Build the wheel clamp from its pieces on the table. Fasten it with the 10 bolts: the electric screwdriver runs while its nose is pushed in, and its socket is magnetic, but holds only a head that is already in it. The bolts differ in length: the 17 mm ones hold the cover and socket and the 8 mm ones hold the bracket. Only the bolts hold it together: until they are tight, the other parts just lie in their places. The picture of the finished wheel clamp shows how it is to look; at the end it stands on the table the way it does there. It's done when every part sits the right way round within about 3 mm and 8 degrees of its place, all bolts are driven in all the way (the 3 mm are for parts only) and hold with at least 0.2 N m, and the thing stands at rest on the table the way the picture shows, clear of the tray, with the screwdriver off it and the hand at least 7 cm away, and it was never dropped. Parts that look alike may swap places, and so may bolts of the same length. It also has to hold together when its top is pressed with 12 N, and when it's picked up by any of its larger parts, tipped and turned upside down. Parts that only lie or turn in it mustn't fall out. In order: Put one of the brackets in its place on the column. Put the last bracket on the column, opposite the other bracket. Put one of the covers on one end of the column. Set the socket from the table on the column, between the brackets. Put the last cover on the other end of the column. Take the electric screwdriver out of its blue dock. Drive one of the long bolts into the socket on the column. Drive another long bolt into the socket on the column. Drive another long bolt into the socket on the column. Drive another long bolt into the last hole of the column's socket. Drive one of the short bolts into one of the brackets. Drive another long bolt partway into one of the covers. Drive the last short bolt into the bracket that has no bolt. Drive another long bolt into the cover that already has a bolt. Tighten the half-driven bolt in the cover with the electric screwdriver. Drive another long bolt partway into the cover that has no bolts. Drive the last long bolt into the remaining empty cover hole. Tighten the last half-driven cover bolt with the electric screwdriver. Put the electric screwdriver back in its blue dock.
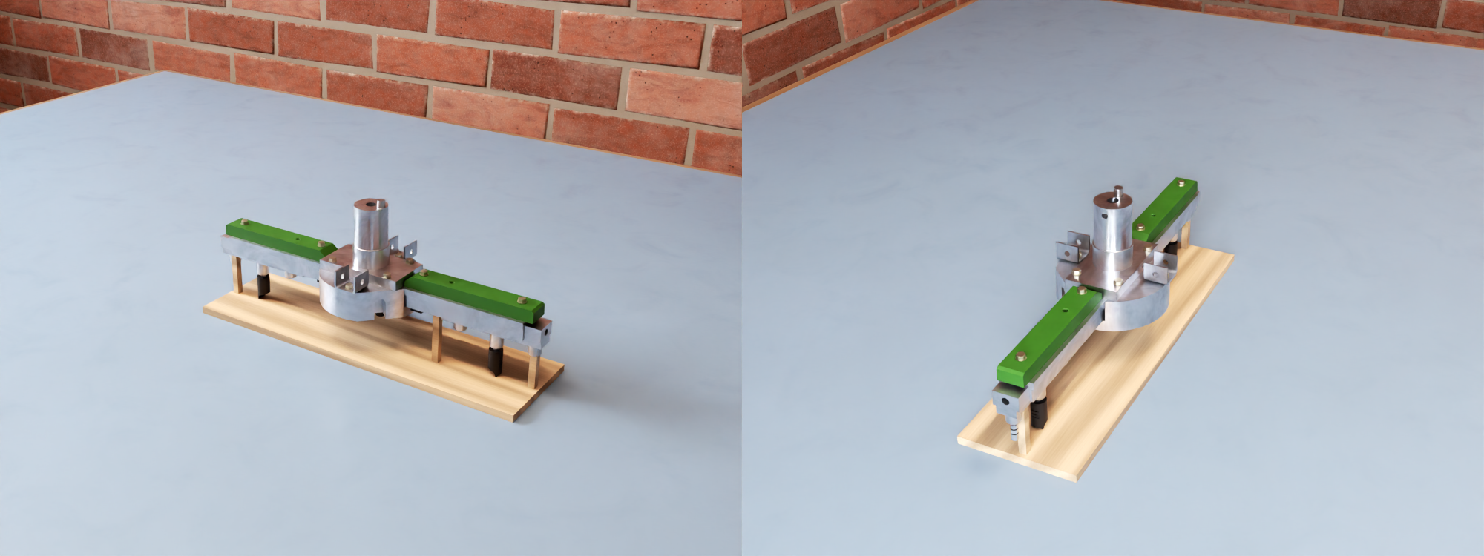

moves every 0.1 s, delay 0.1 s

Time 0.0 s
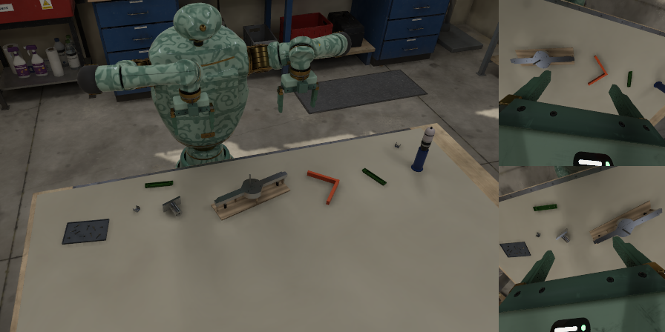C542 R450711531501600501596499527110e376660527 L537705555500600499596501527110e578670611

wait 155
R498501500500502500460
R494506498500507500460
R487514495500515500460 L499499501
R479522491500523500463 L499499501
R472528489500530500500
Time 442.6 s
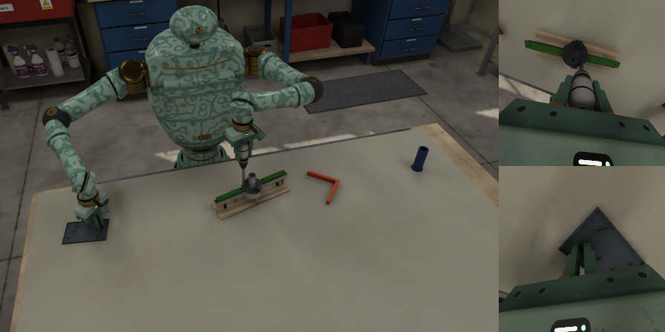C542 R361786487500600499457499410009e325712547 L490737525501600501414501449036e549692565

hold
L500503500
L500504500
hold
hold
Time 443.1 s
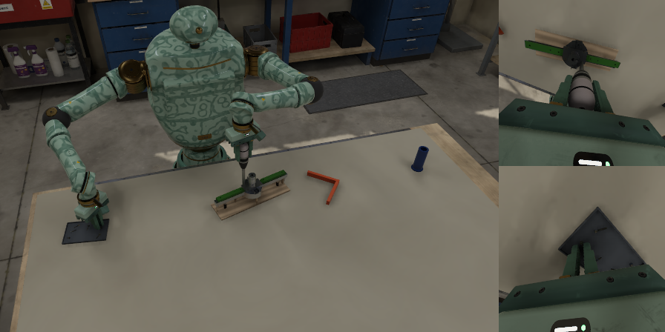C542 R361786487500600499457499410009e325712547 L490737525501600501414501449036e549692565

R500500500500500500497
hold
R500500500500500500497
hold
L500504500
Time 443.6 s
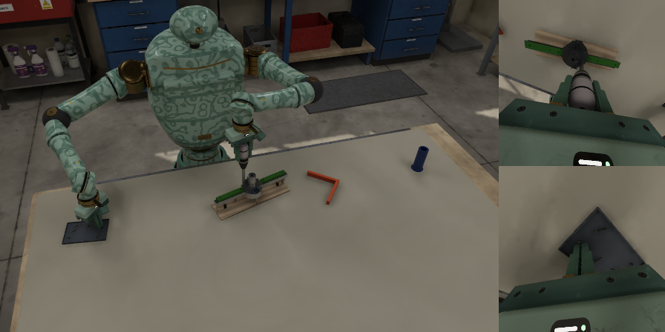C542 R361786487500600499457499410002e325712547 L490737525501600501414501449036e549692565

R500500500499500500508
hold
hold
hold
hold
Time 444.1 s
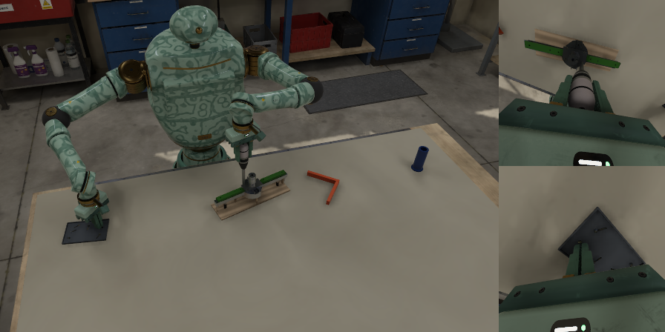C542 R361786487500600498458498409002e325712547 L490737525501600501414501448036e549693565

hold
hold
hold
R501499500501500500490
R501492500
R501484500
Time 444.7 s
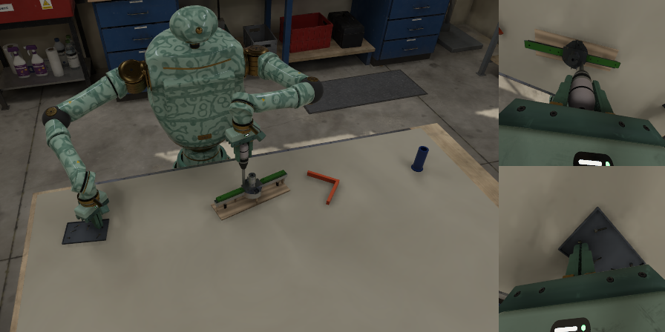C542 R361786487500600498457498410002e325712547 L490737525501600501414501449036e549693565

R500481500
R499483501
R499490501 L500504500
hold
hold
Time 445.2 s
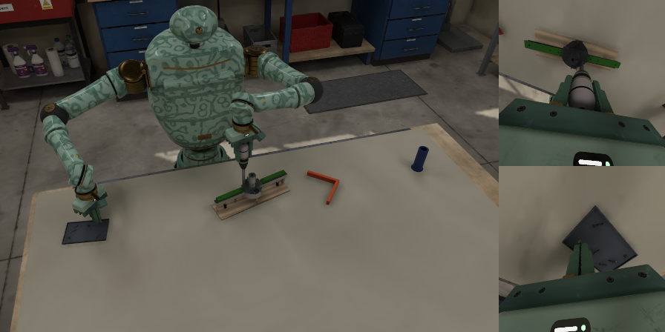C542 R361778487500600498458499409002e323709548 L490737525501600501414501449036e549693565

hold
hold
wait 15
R507499502500499499500 L500502500499497500500
R517498505499498497500 L500500500499493500500
R532497510499496493500 L500491500499494500500
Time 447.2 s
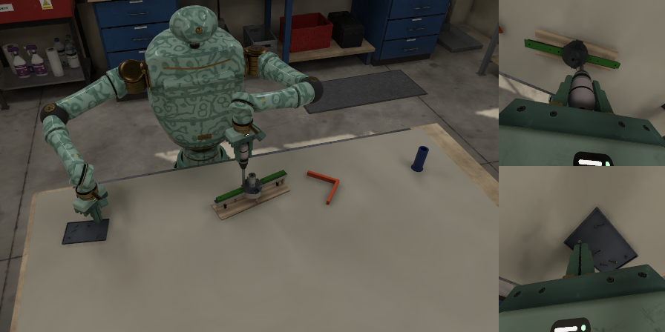C542 R363778488501600498458499409002e324709548 L490737525501600501416501446036e549692565

R543495514500495490500 L501480499
R550493518500494489500 L501477500499502502500
R554492522499494488500 L502482502500506505500
R557492523499494487500 L504489505499513512500
R560490521499493486500 L507491506497522519500
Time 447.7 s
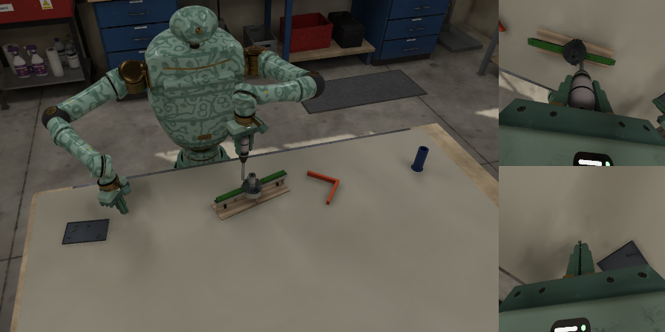C542 R387775496519598498467504406002e325711547 L491729525496600500414496449036e550688567

R560490522499493487500 L509491507494527523500
R557491523498494487500 L509490508492528524500
R554492524498494487500 L508491507492524520500
R554492523497494487500 L506493505493517515500
R554492520497494488500 L503496503495509508500
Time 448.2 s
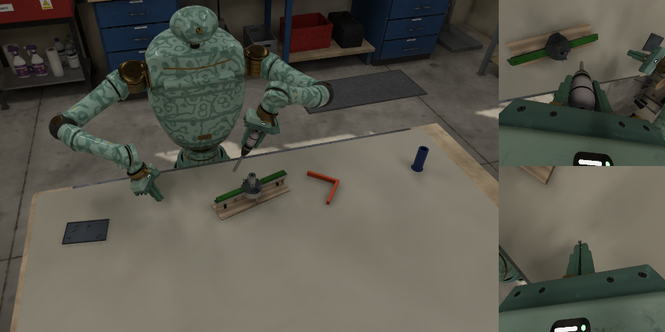C542 R414771506539592498479507403002e330718543 L495725528460592499409461489036e561704578

R554493518497494488500 L501498502498504503500
R555493517497495487500
R557493518497495487500
R557493519496495487500
R556493520495495487500e532520491
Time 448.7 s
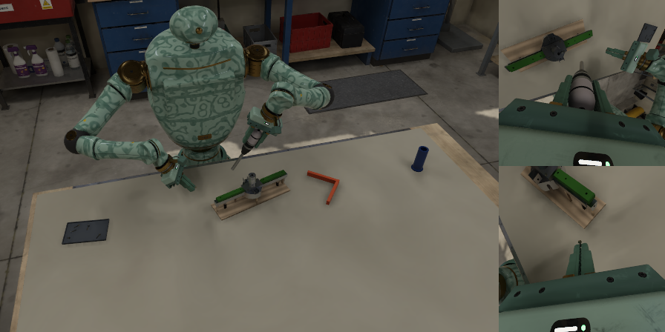C542 R447767517560580499492505400002e343728537 L496724529454589499411454499036e563707580

R553493521495496488500
R550493521496496489500
R540494518497497490500
R528496512497498493500
R514498507498499496500
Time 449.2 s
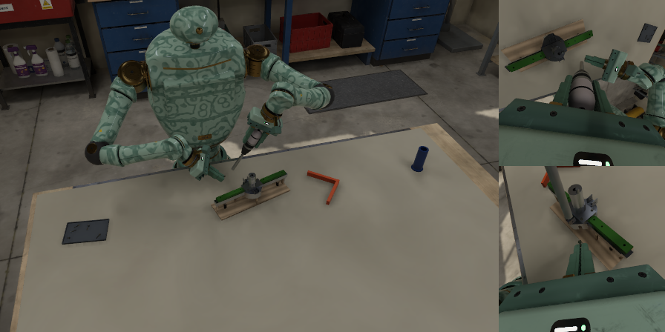C542 R472764527575567499499499400002e359738534 L496724529454589499411454499036e563707580

R505499503
R501499501
R500499500
hold
hold
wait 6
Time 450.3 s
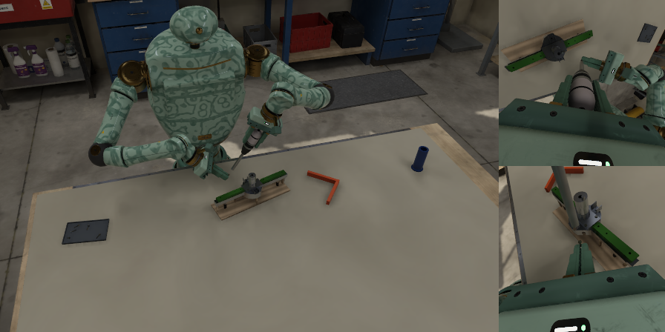C542 R474764528576565499500498400002e362740534 L496724529454589499411454499036e563707580

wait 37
L499500501
L497504501
L495509501
L493512501
L493511501
L495508501
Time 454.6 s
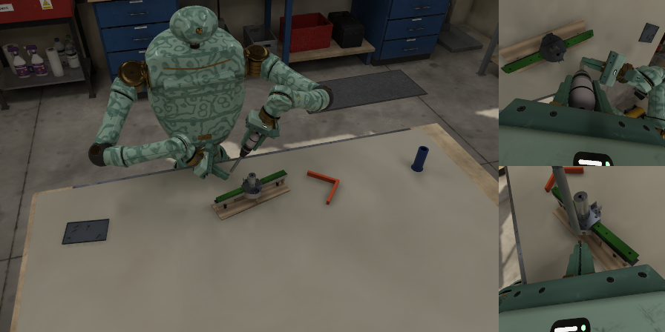C542 R474764528576565499500498400002e362740534 L494727529454589499411454499036e562710580

L497505501
L498502501
L498501501501499501500
L498500501502496501500
R500498501 L498500502504493501500
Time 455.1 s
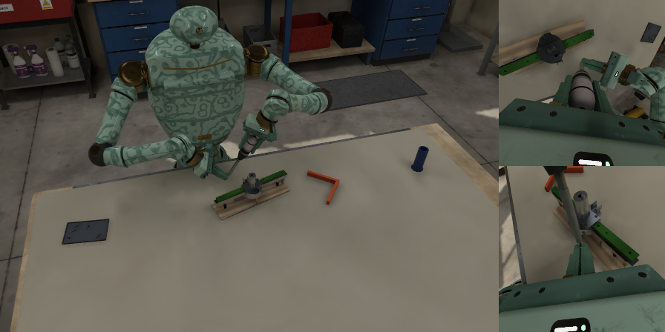C542 R474764528576565499500498400002e362740534 L492731529454589500411454498036e561712579

L498499503504491501500
L499500503505491501500
L500501502505492501500
L501501501505492501500
L500501499505492500500
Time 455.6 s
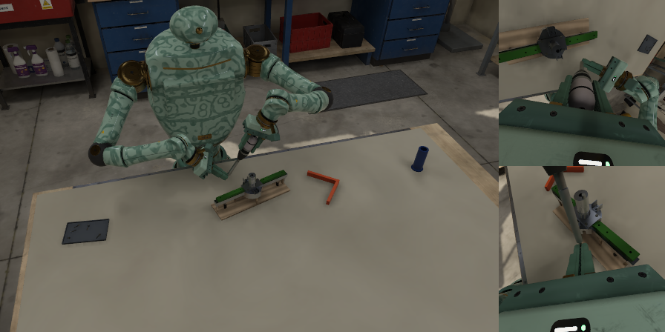C542 R474764528575566499500498400002e362740534 L492731530453588499413454482036e562711580

L500500499505492500500
L498500499505492500500
L498499499506489500500
L498499500510480500500
L499500501514472500500
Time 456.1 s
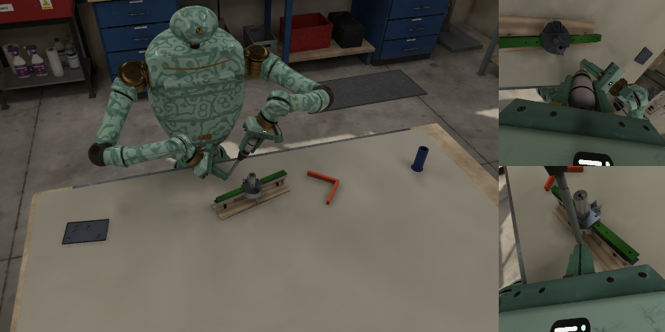C542 R474764528575566499500498400002e362740534 L492732529453588500417456467036e563709580

L500500501516469501500
L500499501516468501500
L499499500516468500500
L499499500516468500500
L499500500516468500500
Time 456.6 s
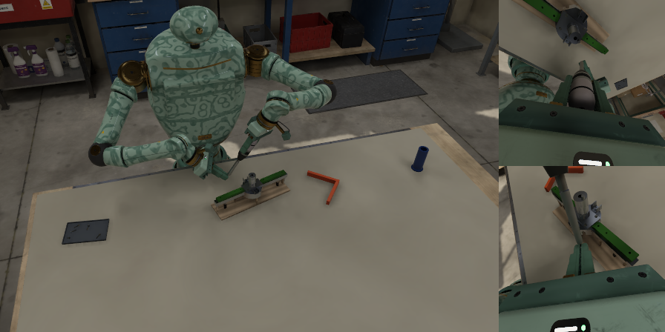C542 R474764528576565499500498400002e362740534 L492732529453588500447471420036e564703581

L499499501513474500500
L499499501503492500500
L499499501496506500500
L500500500495508500500
hold
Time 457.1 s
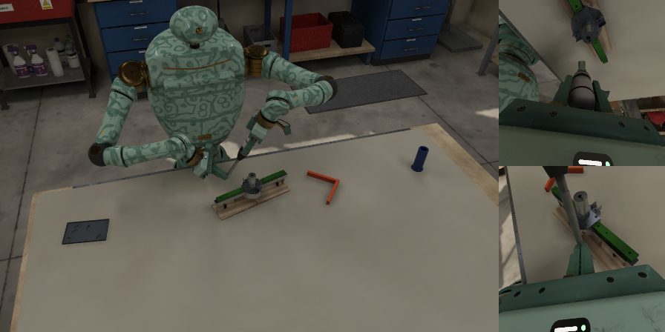C542 R474764528576565499500498400001e362740534 L492732529453588500477488403036e565701582

hold
hold
hold
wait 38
R500499501500500500514
R500499501500500500508
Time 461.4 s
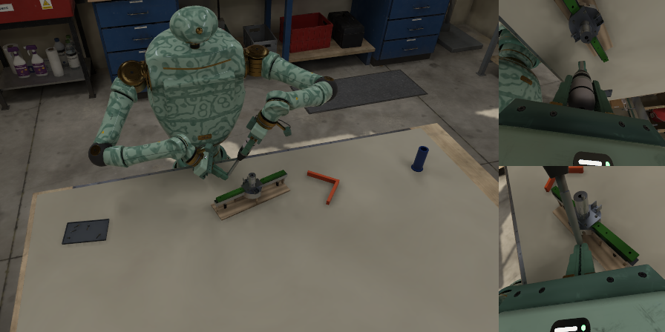C542 R474764528576565498500498400003e362740534 L492732529453588500474486404036e565701582

L499498501
R495497500 L501495501
R489495499499499500503 L503491500499502499500
R476494495497497503500 L506482496497508494500
R463495490494494506500 L508474492494515489500
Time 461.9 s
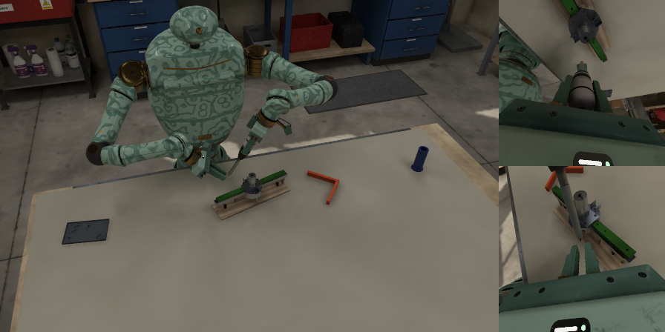C542 R472763528576565498500497400012e360739534 L493731529454589499473485405036e565700582

R452500485492492508500 L509468488491522484500
R447505482491490510500 L510467486490527481500
R442508479490488512500 L510467484492530479500
R439508477490487513500 L510468485494530479500
R440508476491487512500 L508479487496525483500
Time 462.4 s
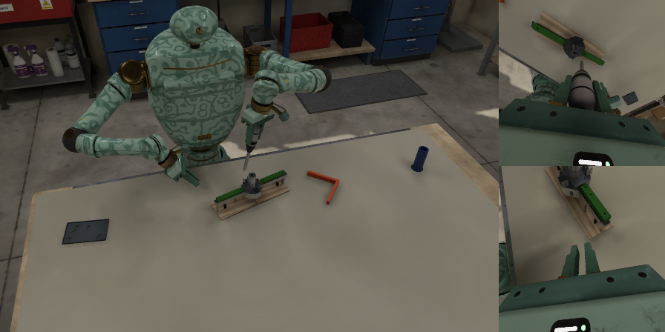C542 R448763520565576499517484403012e342726536 L498716523481598501434488426036e556685572

R443508478492487512500 L506493490498518488500
R443509478492487513500 L504514494499510493500
R440508478492486513500 L501529497
R440508478493486512500 L500536499
R442508478494486512500 L500535499500501500500e503531498
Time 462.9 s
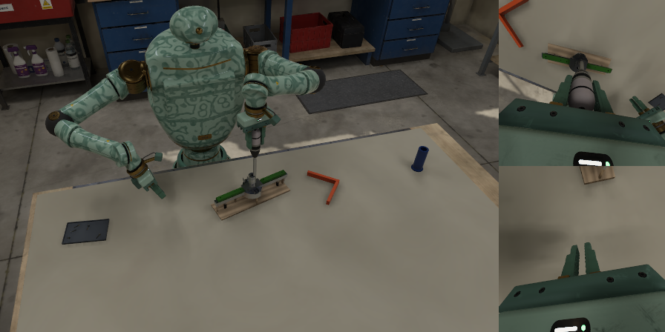C542 R414768507546589499546475415012e328714543 L500719518501600499415500448036e550683567

R445509479495486512500 L501531500
R446509480495486513500 L501527501500500500500
R445509479495485513500 L500519501
R443508478496484513500 L499510501
R441508479497484512500 L499504501
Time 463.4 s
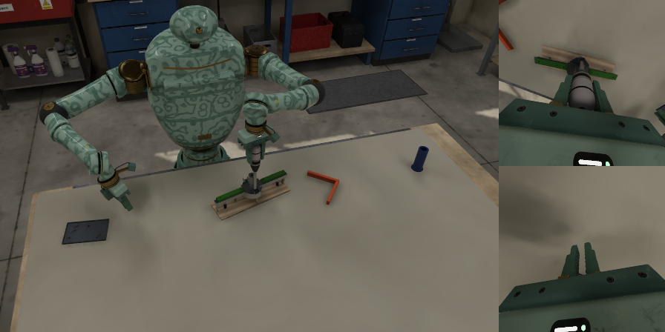C542 R389772497528596500569480430012e323708548 L501733518501600499414500448036e551696567

R443508481497485512500
R444508481497485512500
R445507481498485512500
R458510485499489510500
R473513490500493507500
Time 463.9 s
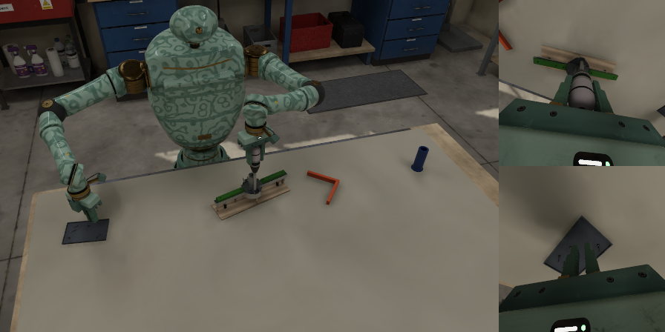C542 R360776486508600500588493453012e322706549 L500735518500600499414500448036e551697567

R486513495500496504500
R495510499
R499506501 L500498501
hold
hold
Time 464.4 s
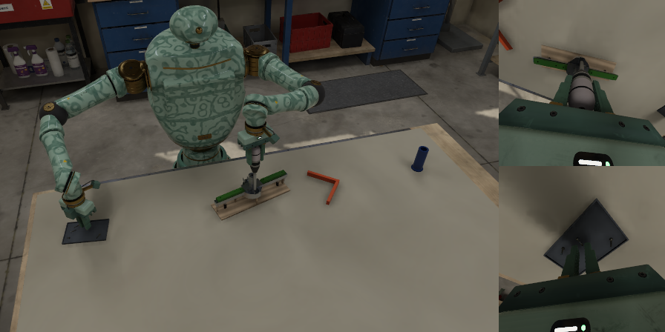C542 R353782484501600501591499460012e323707547 L501735518501600499414500448036e551697567

hold
hold
hold
hold
hold
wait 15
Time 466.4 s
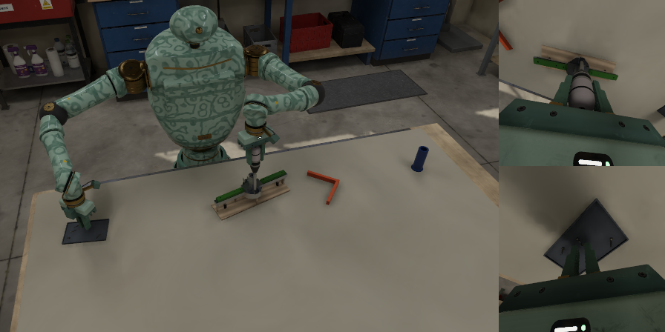C542 R353782484501600501591499459012e323708547 L501735518501600499414500448036e551697567

hold
hold
hold
hold
hold
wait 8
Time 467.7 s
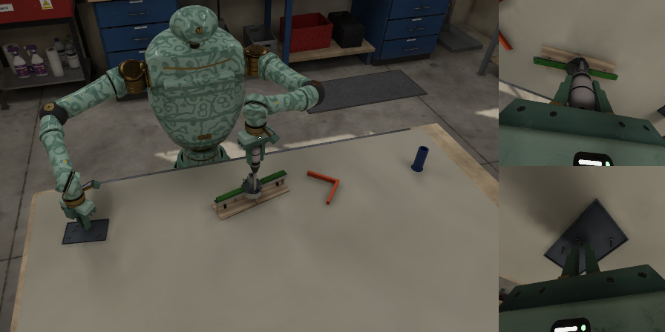C542 R353782484501600501591499459012e323708547 L501735518501600499414500448036e551697567

hold
hold
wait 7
L500499501
L501500501
L502502501
